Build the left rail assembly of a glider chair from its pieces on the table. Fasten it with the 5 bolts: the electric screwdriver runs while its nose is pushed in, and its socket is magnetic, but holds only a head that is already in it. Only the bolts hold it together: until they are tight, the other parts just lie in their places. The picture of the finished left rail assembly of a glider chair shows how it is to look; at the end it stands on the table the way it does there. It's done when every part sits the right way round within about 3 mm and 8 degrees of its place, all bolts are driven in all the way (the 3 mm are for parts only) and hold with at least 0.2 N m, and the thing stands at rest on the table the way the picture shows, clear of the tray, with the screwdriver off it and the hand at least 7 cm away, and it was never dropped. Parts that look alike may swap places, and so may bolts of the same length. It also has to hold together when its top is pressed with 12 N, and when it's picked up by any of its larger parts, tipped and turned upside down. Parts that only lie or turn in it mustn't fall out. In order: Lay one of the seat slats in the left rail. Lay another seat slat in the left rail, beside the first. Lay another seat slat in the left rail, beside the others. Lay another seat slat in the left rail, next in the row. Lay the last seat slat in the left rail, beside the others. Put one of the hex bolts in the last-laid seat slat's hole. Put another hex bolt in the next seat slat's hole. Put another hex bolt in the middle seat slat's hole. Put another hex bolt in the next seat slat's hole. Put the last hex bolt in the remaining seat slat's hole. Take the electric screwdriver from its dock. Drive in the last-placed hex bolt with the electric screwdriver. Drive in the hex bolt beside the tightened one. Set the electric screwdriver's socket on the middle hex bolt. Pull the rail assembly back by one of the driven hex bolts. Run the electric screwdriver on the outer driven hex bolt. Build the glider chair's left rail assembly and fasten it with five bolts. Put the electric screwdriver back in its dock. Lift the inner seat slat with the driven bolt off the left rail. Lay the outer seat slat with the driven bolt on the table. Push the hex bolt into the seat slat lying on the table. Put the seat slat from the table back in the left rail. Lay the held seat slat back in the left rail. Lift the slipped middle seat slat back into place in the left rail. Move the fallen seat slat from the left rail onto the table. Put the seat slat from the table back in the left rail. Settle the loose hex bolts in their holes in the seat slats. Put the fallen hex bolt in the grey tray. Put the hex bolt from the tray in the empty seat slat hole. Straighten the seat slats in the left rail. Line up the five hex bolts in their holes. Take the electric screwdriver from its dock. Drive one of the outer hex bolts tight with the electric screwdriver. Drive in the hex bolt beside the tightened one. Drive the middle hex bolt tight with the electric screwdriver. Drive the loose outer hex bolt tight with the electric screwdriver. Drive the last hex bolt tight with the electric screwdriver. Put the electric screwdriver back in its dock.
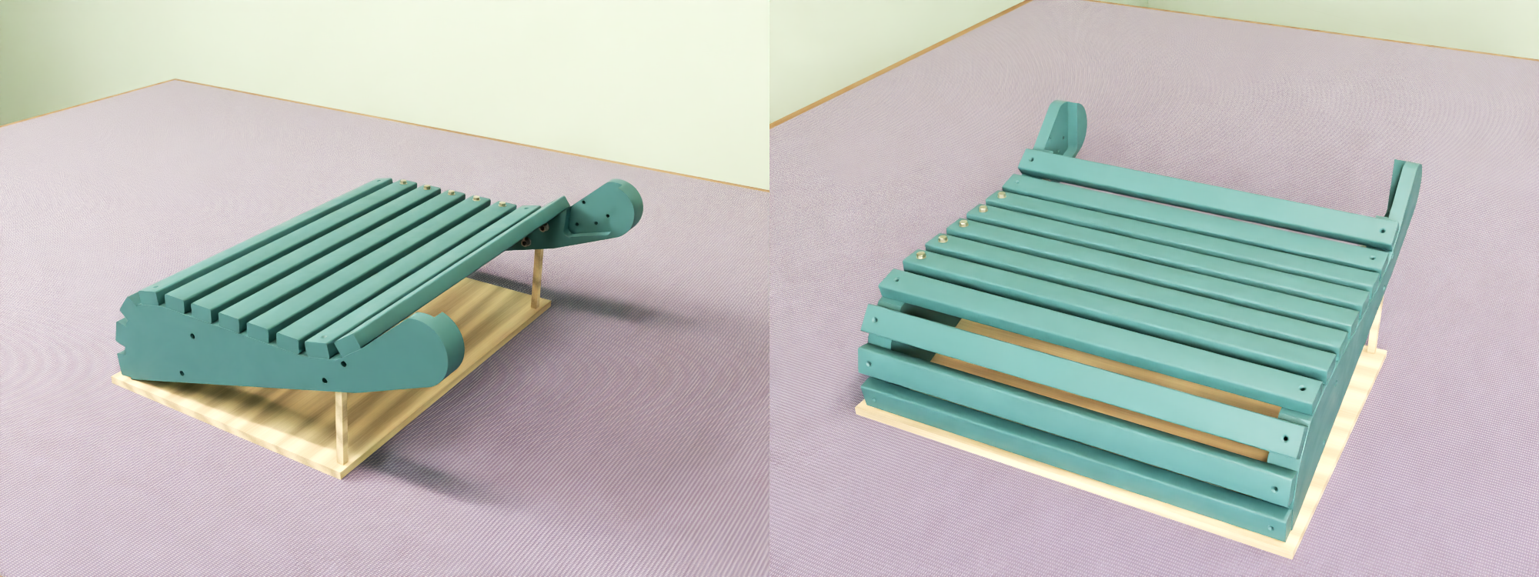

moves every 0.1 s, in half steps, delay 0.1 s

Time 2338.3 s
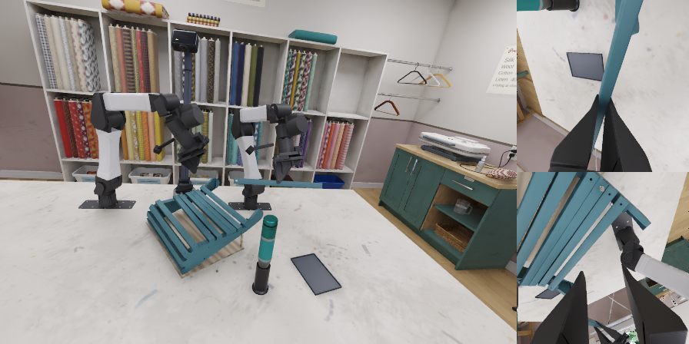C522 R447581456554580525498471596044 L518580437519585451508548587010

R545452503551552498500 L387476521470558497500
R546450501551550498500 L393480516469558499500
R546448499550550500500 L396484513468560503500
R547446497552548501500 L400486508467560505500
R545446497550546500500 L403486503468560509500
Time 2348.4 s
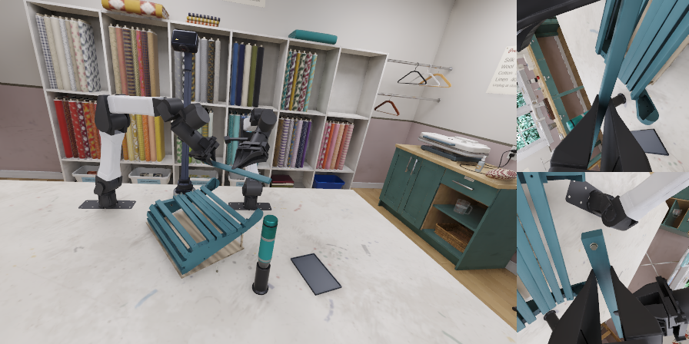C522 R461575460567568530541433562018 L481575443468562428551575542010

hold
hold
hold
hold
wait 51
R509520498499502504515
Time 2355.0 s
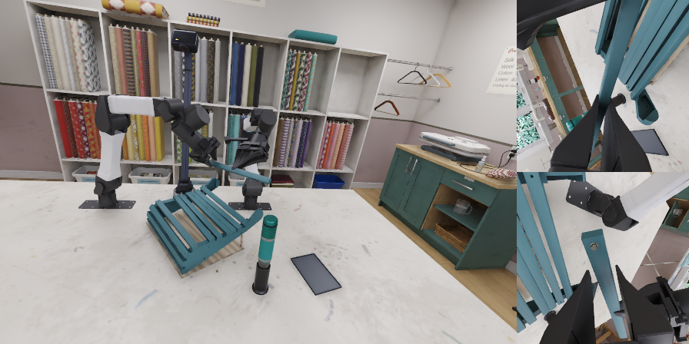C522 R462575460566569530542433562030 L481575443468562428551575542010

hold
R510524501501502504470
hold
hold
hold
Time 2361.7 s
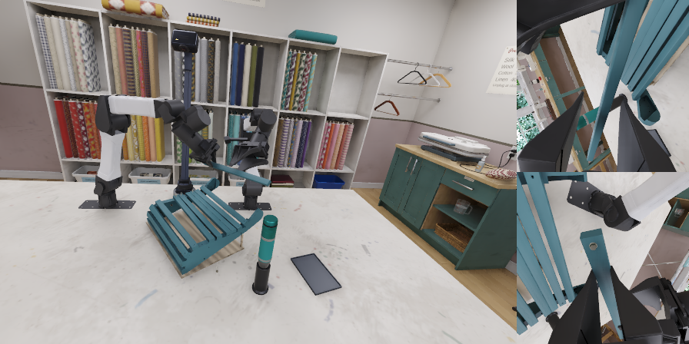C522 R462576460566569530542433561018 L480575443468561428551575541044

L517462541
L520450552
L511456555
L501468552504510501500
L488480547503514503500
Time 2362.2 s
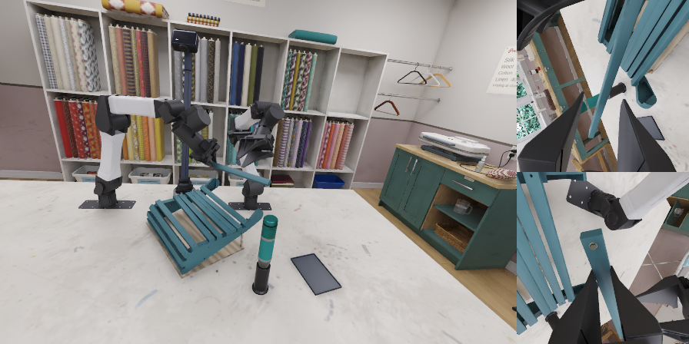C522 R462576460566569529542433561018 L486568446474561425549575544044

L483488537
hold
hold
hold
hold
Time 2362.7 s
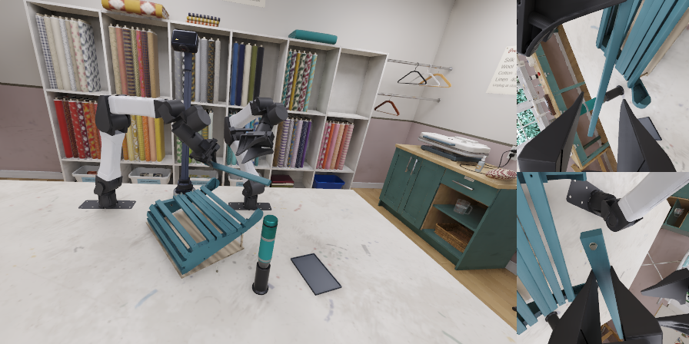C522 R462576460566569529542433561018 L485567451470562427551575543044

hold
hold
hold
hold
hold
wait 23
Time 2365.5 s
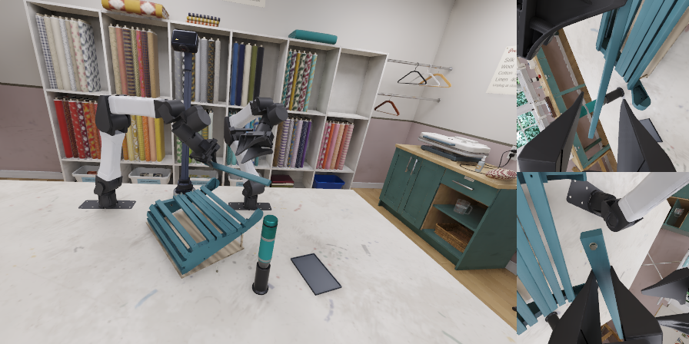C522 R462576460566569530542433561018 L485567451469562428551575542044

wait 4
R511506497
R497506497495502503500
R479508494490504505500
R458528486483508516500
R440550476478514527500
R420566468470518537500
R409572461465520542500
R399572454460520544500
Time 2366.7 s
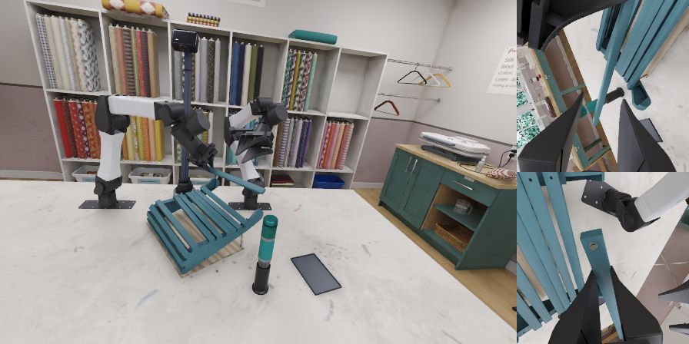C522 R458582458561576523551440562018 L485567451469562428551575542044

R390574449457520546500
R382572448457518548500
R376570447456516550500
R376562447456514550500
R380554446457510548500
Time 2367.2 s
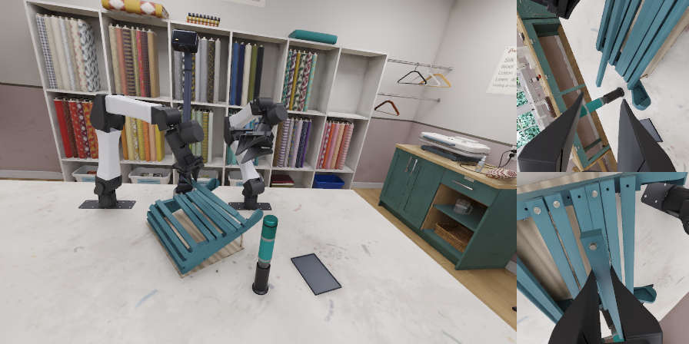C522 R443595451541591503569466564018 L485567451469562428551575542044

R400548450460508538500
R426544455465506525500
R452538465
R474536474
R495528480
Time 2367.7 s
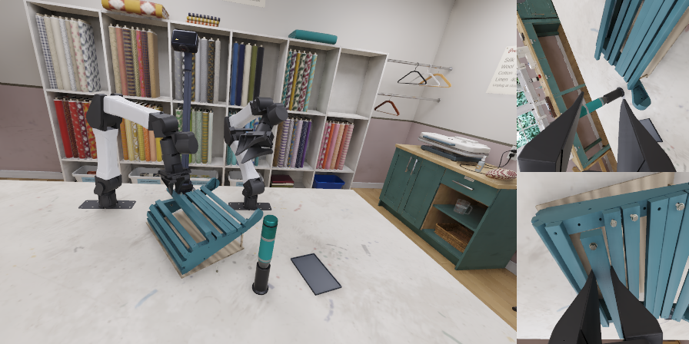C522 R428605445519597486577494563018 L485567451469562428551575542044

R506520485
R512510487
hold
hold
hold
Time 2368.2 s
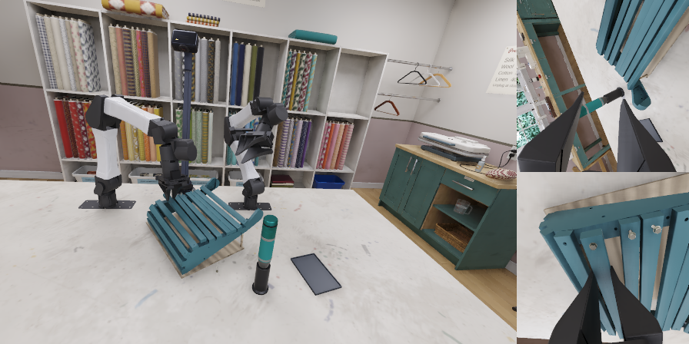C522 R426610444517597483577498563018 L485567451469562428551575542044

hold
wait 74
R507500492495500496500
R510508488494502500500
R510510488
R510512488
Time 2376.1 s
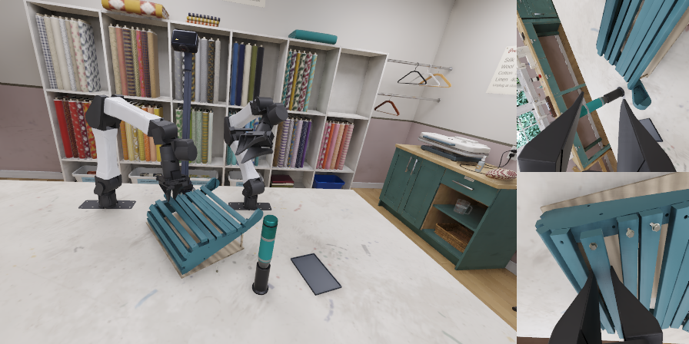C522 R427611443518597482577497563018 L485567451469562428551575542044

R510510488496502501500
hold
hold
hold
hold
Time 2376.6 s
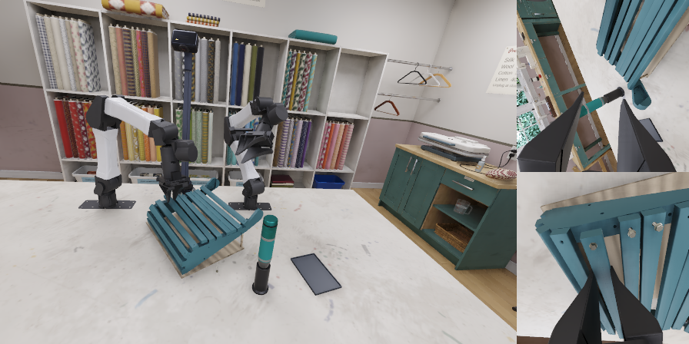C522 R427611443517597482578498563018 L485567451469562428551575542044

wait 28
R509504492496500499509
R508500494
R505498497499500498500
R504496499
R502498499499500498509
R502506499499500502500
R502514499501500504500
R503520497502500507500
R505526497503500509500
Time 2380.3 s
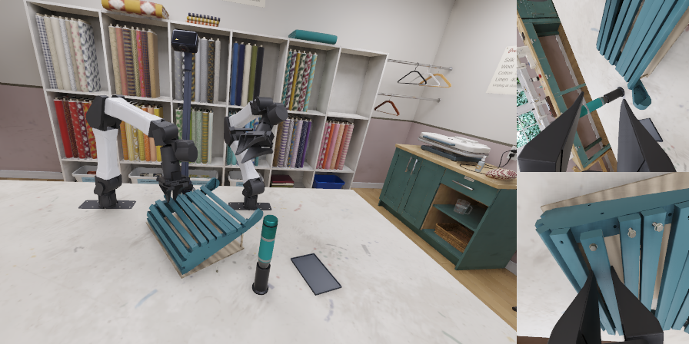C522 R427611443517597482578498563019 L485567451470562427551575542044

R504530499503500511500
R504528499
R504520499502500507500
hold
hold
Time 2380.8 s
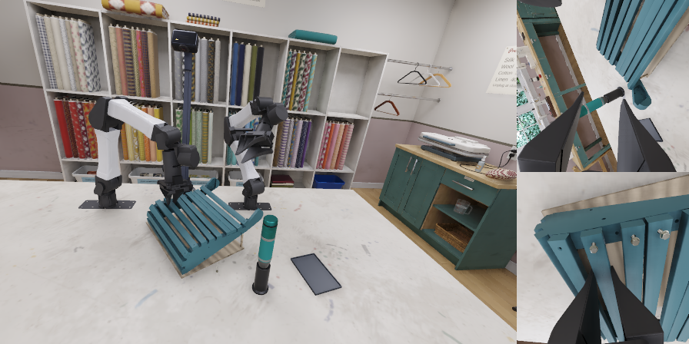C522 R427614443513598483578500563019 L485567451470562427551575542044

hold
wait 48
R505510497501500502514
R504504499499500502505
R504498499500500500500
R499498496498500501500
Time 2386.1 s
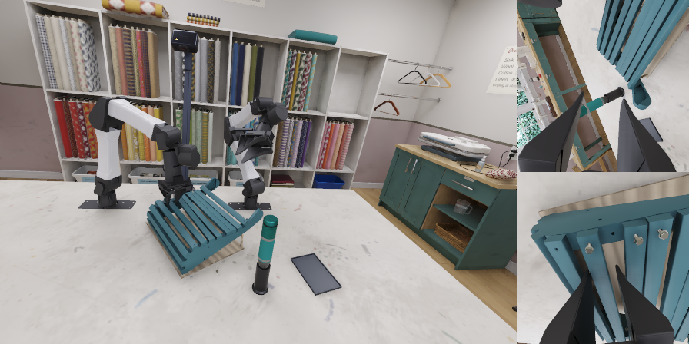C522 R427614444514598484578499563024 L485567451470562427551575542044

R499494496
R499480496495500494500
R499466496493500488500
R499452496492500483500
R497440495490500478500
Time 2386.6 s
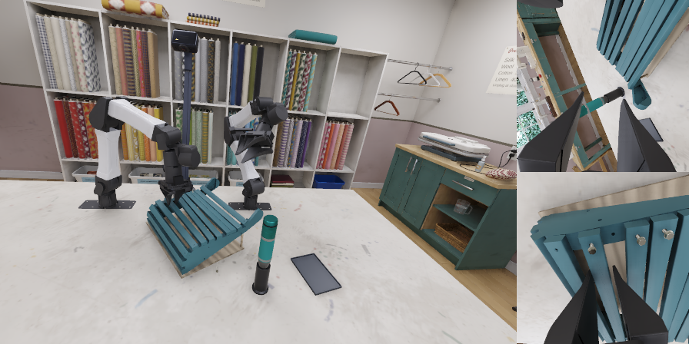C522 R427614444514598484578499563024 L485567451470562427551575542044

R497432497490500476500
R495438496490500478500
R494454498
hold
R497482497495500494500
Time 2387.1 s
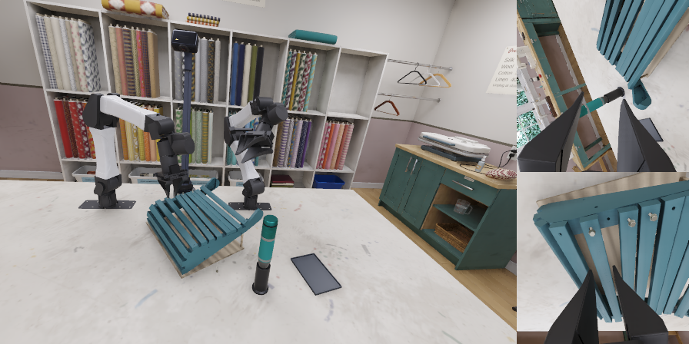C522 R427606443525595481577493563024 L485567451470562427551575542044

R497488497
hold
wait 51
R498488501499502498492
R503484509503508497500
R507482519507516496500
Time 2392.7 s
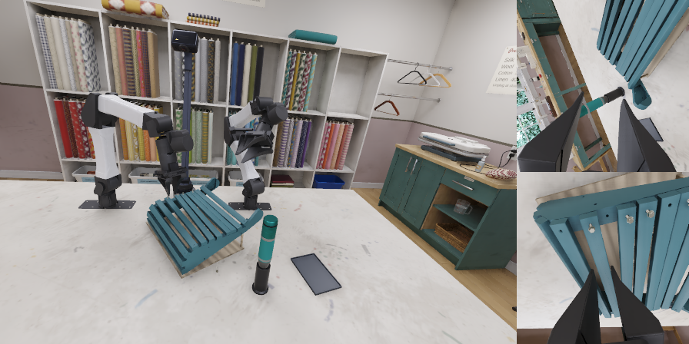C522 R427605444526595480577492563016 L485567451470562427551575542044

R510484530514530496500
R511484541518540495500
R513488548522550496500
R514492550523558499500
R513494550525562499500
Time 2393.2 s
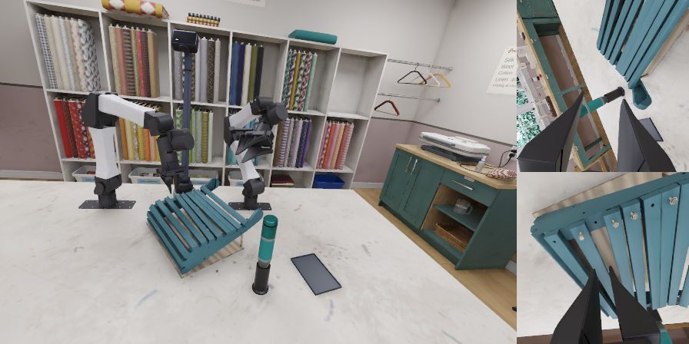C522 R428604447525595482585488552016 L485567451470562427551575542044

R515492548525566501500
R514492546525568501500
R514492546525568501500
R512492543524570503500
R511490541522570502500
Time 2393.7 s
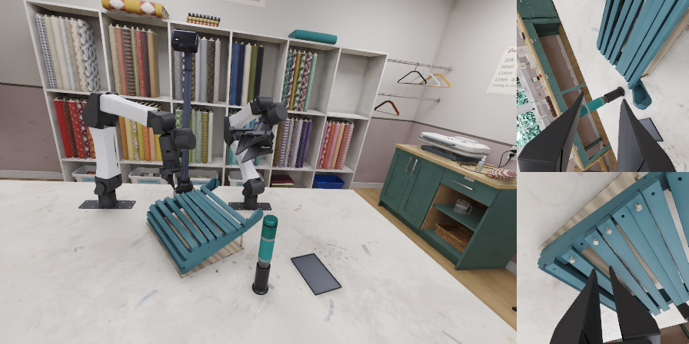C522 R430603454520597485596483522016 L485567451470562427551575542044

R511490539522570502500
R512490537520570504500
R511492534520570504500
R512496531517566505500
R511504526516558509500
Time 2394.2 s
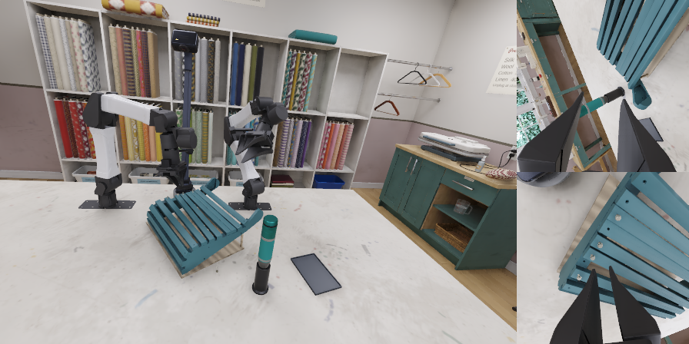C522 R431602459515598488598483487016 L485567451470562427551575542044

R511514520513548512500
R509524513511534514500
R508530509508522515500
R506528508506514514500
R506522508
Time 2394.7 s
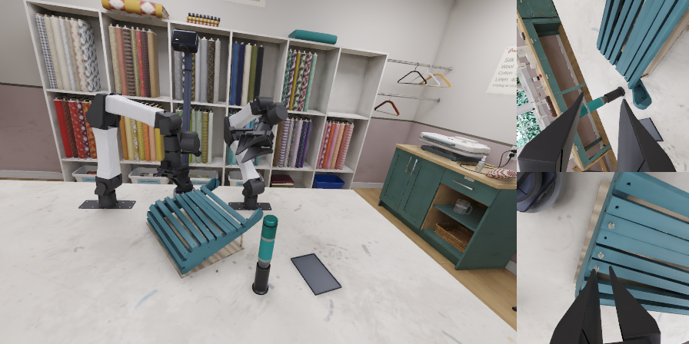C522 R432605461508599491593490466016 L485567451470562427551575542044

hold
hold
hold
hold
R505500506
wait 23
R502498507504500501500
R502498507504500499500
R500496506
hold
hold
hold
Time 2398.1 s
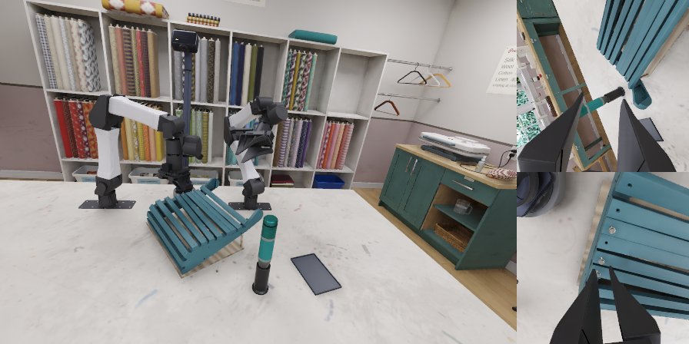C522 R432607461504600492593493463016 L485567451470562427551575542044

hold
R501498504502500499500
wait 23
R501500504
R501510502501500502500
R500520500502500507500
R500528500502500509500
R502534501503500511500
R502538501502500513500
R502536501502500513500
hold
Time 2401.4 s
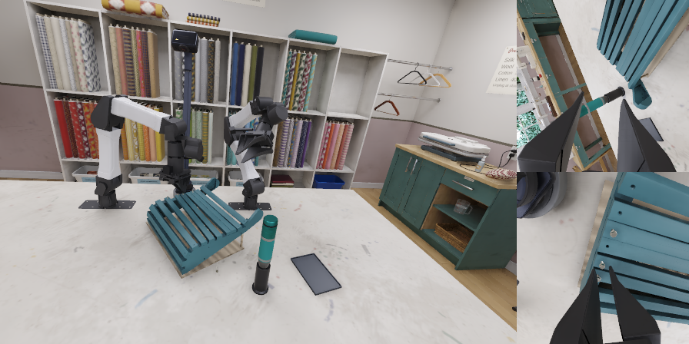C522 R432610461501600492593496463016 L485567451470562427551575542044

hold
hold
hold
R502508501501500502484
hold
hold
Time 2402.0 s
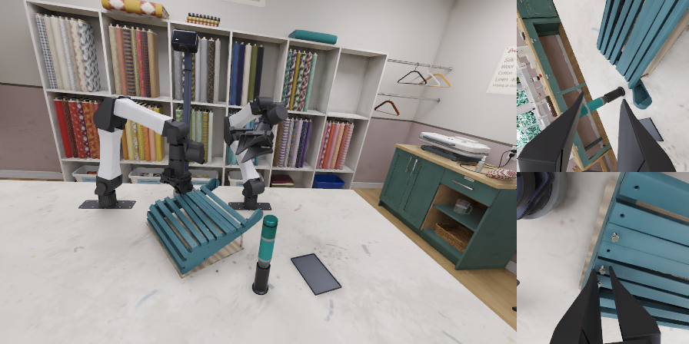C522 R432611461498600493593499463016 L485567451470562427551575542044

hold
hold
hold
hold
hold
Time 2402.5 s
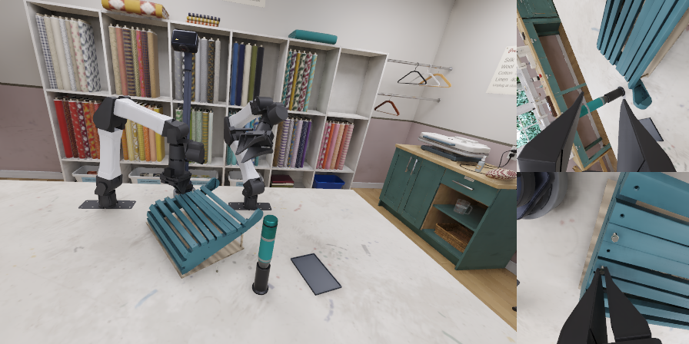C522 R432611461498600493593499463006 L485567451470562427551575542044

hold
hold
hold
hold
hold
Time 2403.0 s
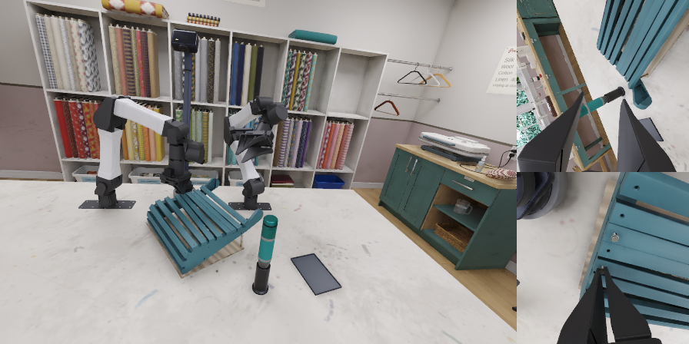C522 R432611461498600493593499463006 L485567451470562427551575542044

hold
hold
hold
hold
hold
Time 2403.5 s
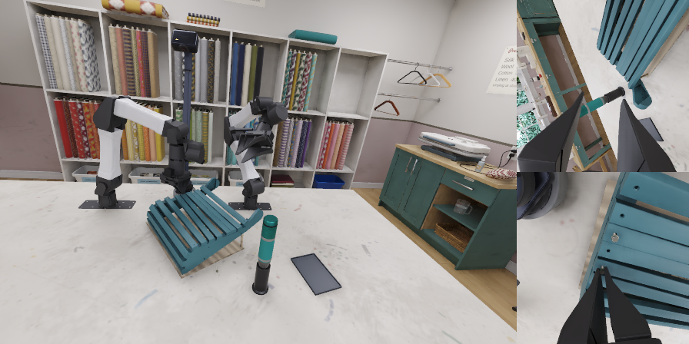C522 R432611461498600493593499463006 L485567451470562427551575542044

hold
hold
hold
hold
hold
hold
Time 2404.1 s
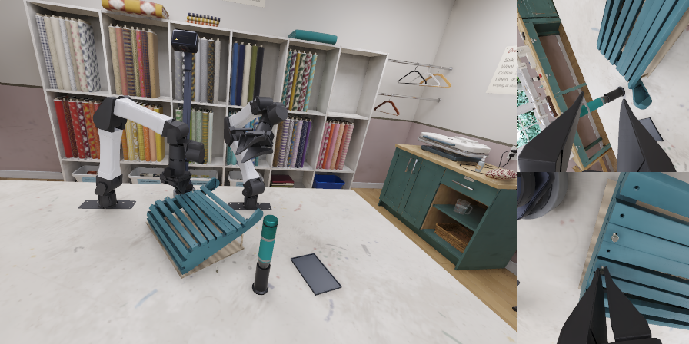C522 R432611461498600493593499463006 L485567451470562427551575542044

hold
hold
hold
hold
hold
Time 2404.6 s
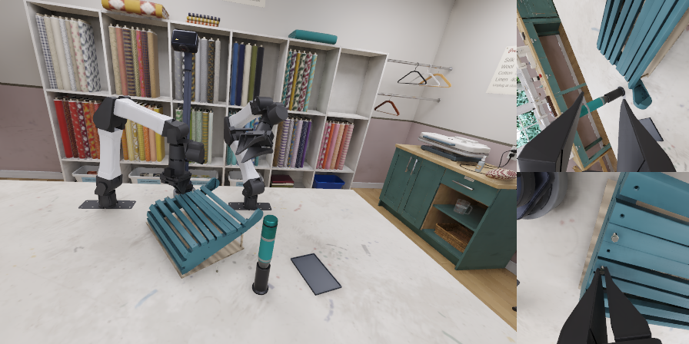C522 R432611461498600493593499463006 L485567451470562427551575542044

hold
R502500501500500500500
R502490501499500496500
R502484501500500494500
R502480501498500491500
hold
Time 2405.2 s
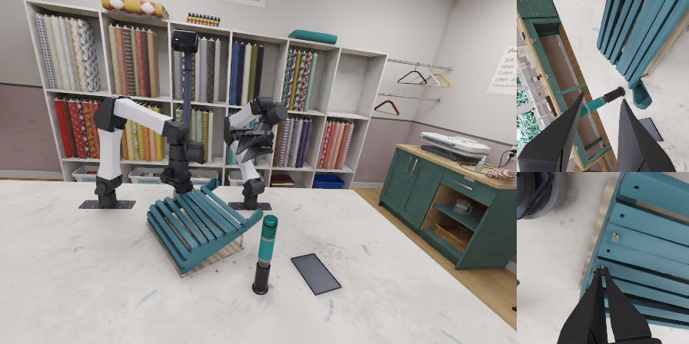C522 R432611461498600493593499463006 L485567451470562427551575542044

hold
hold
hold
hold
hold
hold
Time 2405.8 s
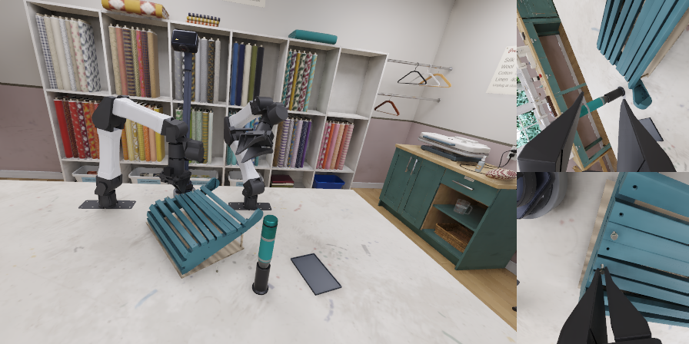C522 R432610461500600493593497464006 L485567451470562427551575542044

hold
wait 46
R500490500499498496500
R499494498501494498500
R496496493502488499500
R493498490502482501500
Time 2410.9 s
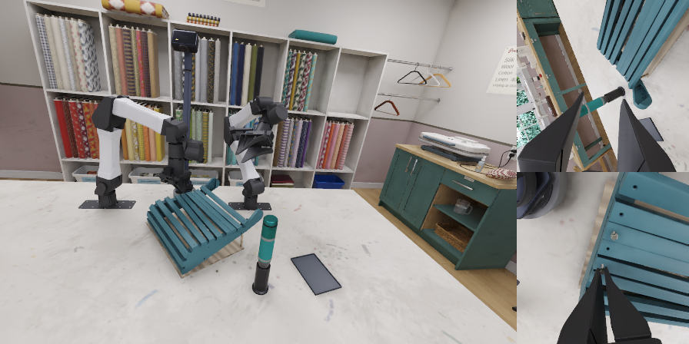C522 R432610461500600493593497464006 L485567451470562427551575542044

R491498487502478501500
R488498484502476501500
R489498486502476501500
R491498487
hold
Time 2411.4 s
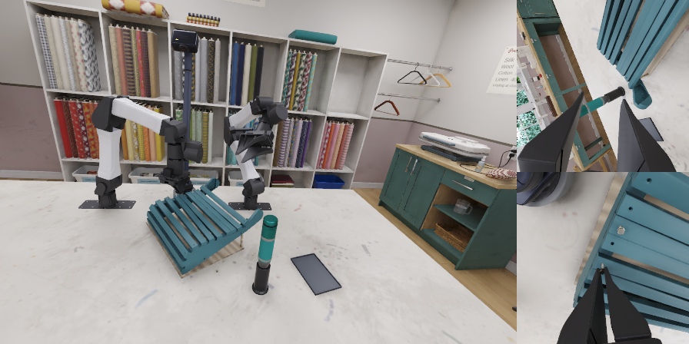C522 R430610460500600493596498473006 L485567451470561427551575542044

hold
hold
hold
hold
hold
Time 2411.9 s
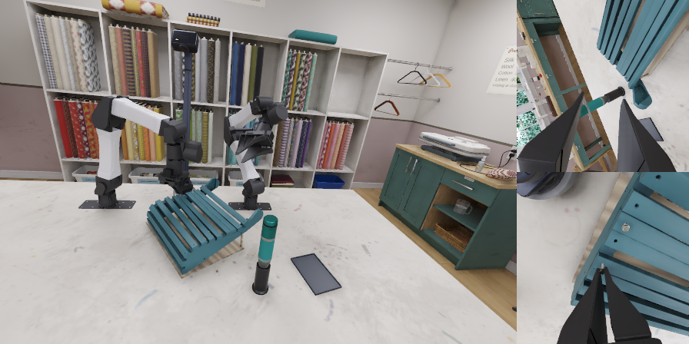C522 R430610459500600494597499477006 L485567451470561427551575542044

R501498496
hold
hold
hold
hold
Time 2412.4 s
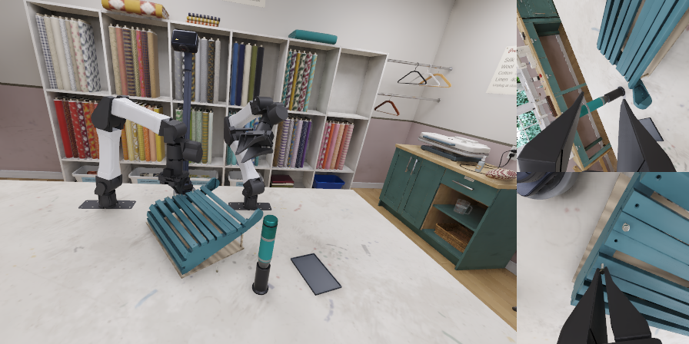C522 R430610459500600494597499477006 L485566451470561427551575542044

hold
hold
hold
hold
hold
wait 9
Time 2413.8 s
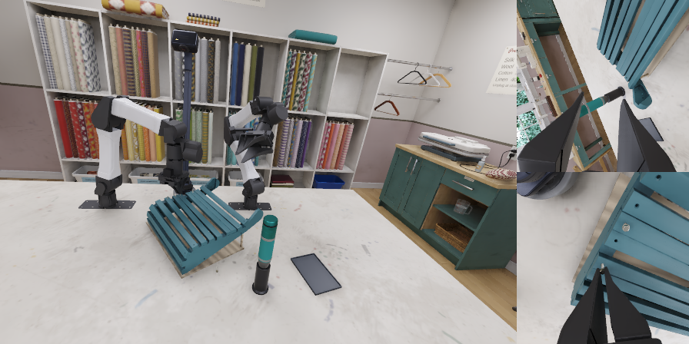C522 R430610459500600494597499477006 L485566451470561427551575542044

hold
hold
hold
hold
hold
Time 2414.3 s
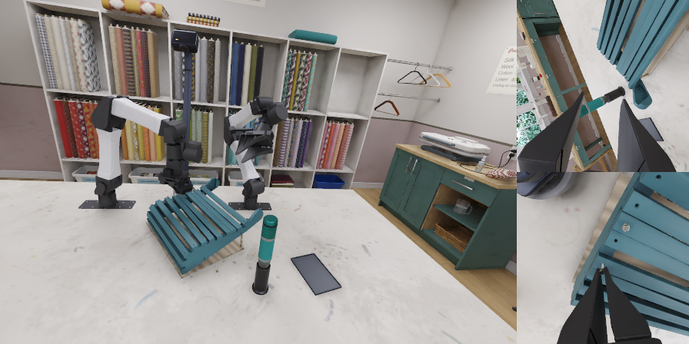C522 R430610459500600494597499477006 L485566451470561427551575542044

R500498494
R497500491498494499500
R494500486498488501500
R491500483496484501500
R489500480496480501500
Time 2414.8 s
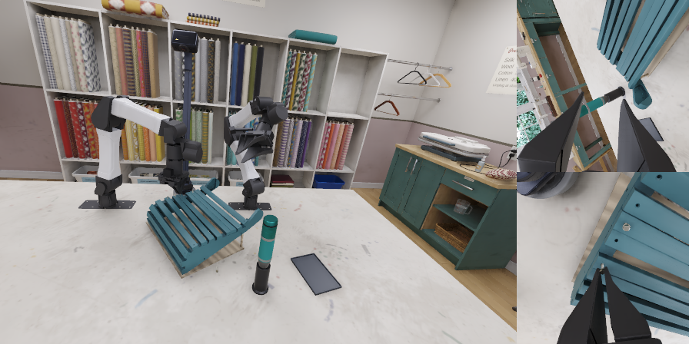C522 R430610459500600494598499478006 L485566451470561427551575542044

R487500480495478503500
R487500480495480503500
R491498481496484501500
R492498483496488501500
hold
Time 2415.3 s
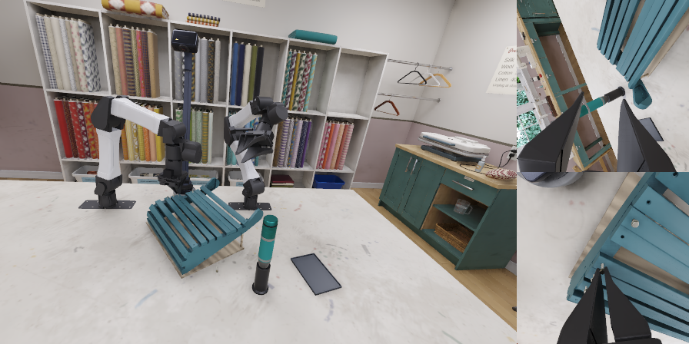C522 R428610458500600493599499487006 L485566451470561427551575542044

hold
hold
hold
hold
hold
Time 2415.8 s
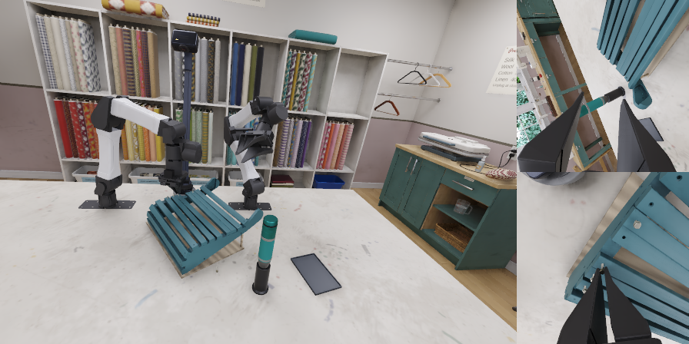C522 R428610458500600494600499490006 L485566451470561427551575542044

hold
hold
hold
hold
hold
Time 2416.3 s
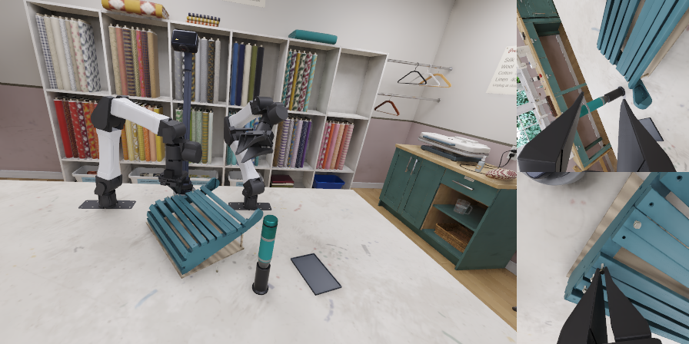C522 R428610458500600494600499491006 L485566451470561427551575542044

hold
hold
hold
hold
hold
